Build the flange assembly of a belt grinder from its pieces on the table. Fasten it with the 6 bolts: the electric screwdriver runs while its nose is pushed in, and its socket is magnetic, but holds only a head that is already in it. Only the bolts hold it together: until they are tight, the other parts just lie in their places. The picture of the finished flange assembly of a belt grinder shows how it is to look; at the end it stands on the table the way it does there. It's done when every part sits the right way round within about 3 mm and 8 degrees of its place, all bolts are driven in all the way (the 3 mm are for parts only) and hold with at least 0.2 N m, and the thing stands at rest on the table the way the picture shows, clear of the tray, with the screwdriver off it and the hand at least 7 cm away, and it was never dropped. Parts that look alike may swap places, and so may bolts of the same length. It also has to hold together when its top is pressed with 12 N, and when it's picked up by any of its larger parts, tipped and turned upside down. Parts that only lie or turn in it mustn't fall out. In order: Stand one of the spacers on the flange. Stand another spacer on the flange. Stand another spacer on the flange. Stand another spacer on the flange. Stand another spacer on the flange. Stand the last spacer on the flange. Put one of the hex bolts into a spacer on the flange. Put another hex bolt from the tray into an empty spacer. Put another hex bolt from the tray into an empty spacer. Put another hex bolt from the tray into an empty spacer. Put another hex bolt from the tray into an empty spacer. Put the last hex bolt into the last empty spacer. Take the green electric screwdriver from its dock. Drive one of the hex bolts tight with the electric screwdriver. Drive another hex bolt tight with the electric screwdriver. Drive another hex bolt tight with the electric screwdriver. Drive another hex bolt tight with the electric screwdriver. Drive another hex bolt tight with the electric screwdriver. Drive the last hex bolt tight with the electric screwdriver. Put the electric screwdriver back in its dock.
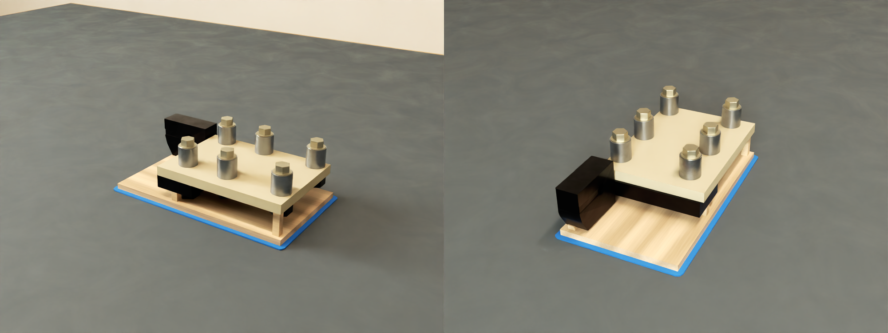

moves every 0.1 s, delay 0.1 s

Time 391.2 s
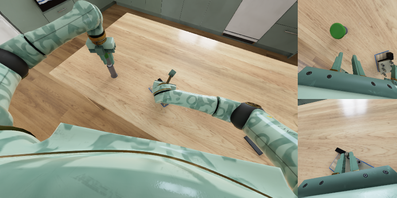C563 R526633343518567572596502473014e582586276 L449606357500600500600500500029e398558305

hold
hold
hold
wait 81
R501500500
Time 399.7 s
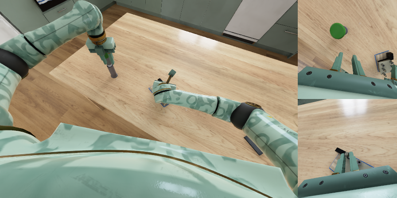C563 R526633343518567572596502473014e582586276 L449606357500600500600500500029e398558305

hold
R501500500
hold
R501501500
R500502500
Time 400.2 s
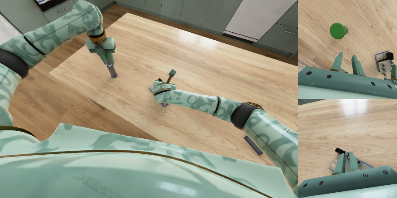C563 R526633343518567572596502474014e582586276 L449606357500600500600500500029e398558305

R500503499
R500504499
R501505500
R501504500
